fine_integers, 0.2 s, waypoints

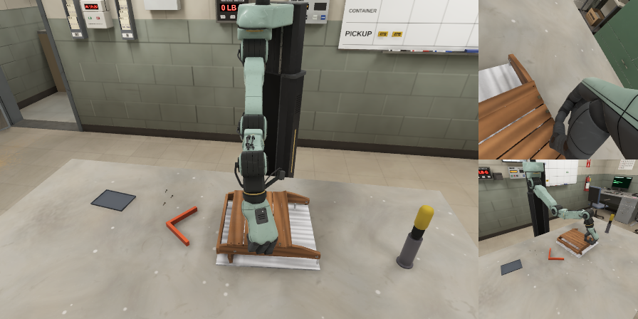R 645 460 89, -10 -31 -94, 48 82 -32, 0, tips 22 47 128, 25 63 130, 8 52 84, -13 50 75. Base. Camera 1147 823 768, -64 -56 -53, -65 76 -1
64547,45951,8924,-7855,-29762,5239,0,2229,4741,12780,2514,6299,13019,832,5241,8420,-1338,4954,7492,0,0,0

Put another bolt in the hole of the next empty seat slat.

64396,45820,9124,-7754,-29828,5181,0,2289,4788,12704,2497,6313,13042,829,5238,8427,-1337,4952,7501,-3,0,2
